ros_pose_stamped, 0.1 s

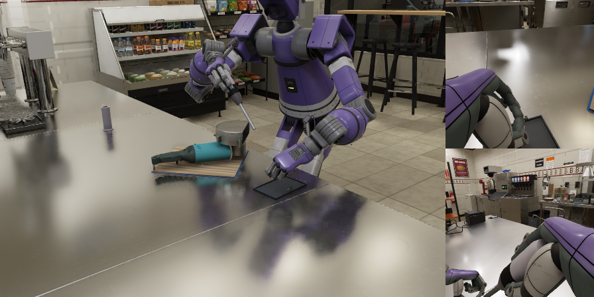R 545 74 293, 7 67 -73, 93 21 29, 29, tips 16 22 124, 24 65 125, 7 66 126, -10 43 56. L 596 273 55, -9 -53 -84, -98 21 -3, 0, tips 18 -40 106, 20 -52 108, 7 -45 62, -10 -43 56. Base. Camera 1578 892 572, -72 -60 -34, -63 77 -2
right_pose: {position: {x: 0.5451, y: 0.0740, z: 0.2927}, orientation: {x: -0.540, y: -0.759, z: -0.318, w: 0.177}}
right_gripper: {position: 0.0292}
right_thumb: {thumb_x: 0.0156, thumb_y: 0.0216, thumb_z: 0.1244}
right_index: {index_x: 0.0243, index_y: 0.0653, index_z: 0.1251}
right_middle: {middle_x: 0.0068, middle_y: 0.0664, middle_z: 0.1258}
right_ring: {ring_x: -0.0100, ring_y: 0.0431, ring_z: 0.0555}
left_pose: {position: {x: 0.5961, y: 0.2732, z: 0.0549}, orientation: {x: 0.601, y: -0.748, z: 0.189, w: 0.209}}
left_gripper: {position: 0.0000}
left_thumb: {thumb_x: 0.0178, thumb_y: -0.0396, thumb_z: 0.1064}
left_index: {index_x: 0.0197, index_y: -0.0519, index_z: 0.1081}
left_middle: {middle_x: 0.0066, middle_y: -0.0452, middle_z: 0.0624}
left_ring: {ring_x: -0.0099, ring_y: -0.0428, ring_z: 0.0561}
base: {forward: 0.0000, left: 0.0000, turn_left: 0.000}

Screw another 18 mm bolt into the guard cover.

right_pose: {position: {x: 0.5537, y: 0.1019, z: 0.2568}, orientation: {x: -0.569, y: -0.715, z: -0.359, w: 0.193}}
right_gripper: {position: 0.0143}
right_thumb: {thumb_x: 0.0193, thumb_y: 0.0527, thumb_z: 0.1144}
right_index: {index_x: 0.0218, index_y: 0.0498, index_z: 0.1194}
right_middle: {middle_x: 0.0058, middle_y: 0.0517, middle_z: 0.1190}
right_ring: {ring_x: -0.0100, ring_y: 0.0429, ring_z: 0.0556}
left_pose: {position: {x: 0.5882, y: 0.2624, z: 0.0565}, orientation: {x: 0.594, y: -0.721, z: 0.234, w: 0.271}}
left_thumb: {thumb_x: 0.0195, thumb_y: -0.0515, thumb_z: 0.0993}
left_index: {index_x: 0.0217, index_y: -0.0402, index_z: 0.1000}
left_ring: {ring_x: -0.0098, ring_y: -0.0422, ring_z: 0.0562}
